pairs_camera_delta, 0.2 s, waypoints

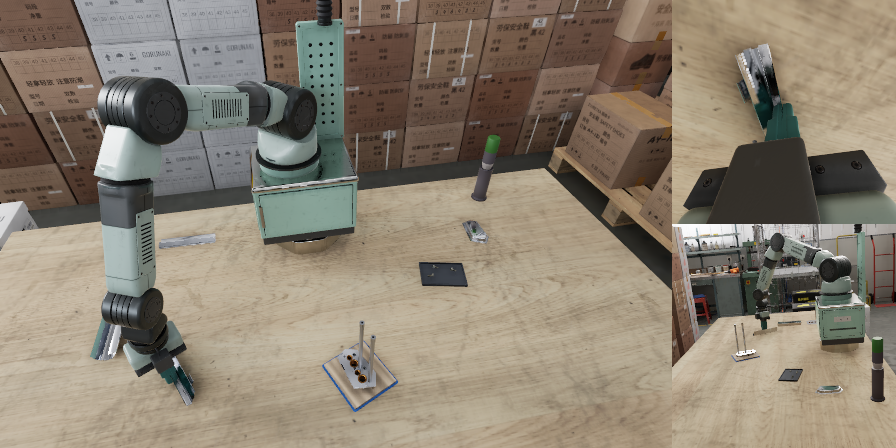R -343 309 848, 1 76 65, -78 41 -47, 0. Camera 800, -1 -76 -65

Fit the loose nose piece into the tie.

position x=+0 y=+0 z=+0 rotation rx=+0.8 ry=+0.7 rz=-0.9 grip=+1
